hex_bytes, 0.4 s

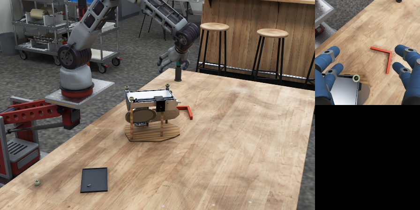R 79 539 1696, -21 73 64, 94 -1 33, 99, tips 19 -58 147, 18 57 146, -18 58 147, -18 -58 147. Base. Camera 825, 1 40 92, 100 -2 0

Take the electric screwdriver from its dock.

A68B04A079656A7667351800800800800800800800800800800800800800800800
